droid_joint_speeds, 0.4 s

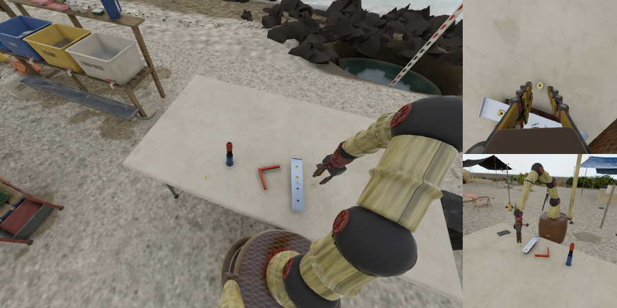R joints 24 25 26 102 0 26 41, 506 -212 81, 0 0 -100, -91 -42 0, 36. Torso joints 234. Base. Camera 46 199 952, 52 8 -85, 16 -99 0

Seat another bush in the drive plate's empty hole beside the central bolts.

[0.03, 0.09, 0.01, -0.08, 0.01, 0.00, -0.71, 0.73, 0.000, 0.000, 0.000, 0.000]
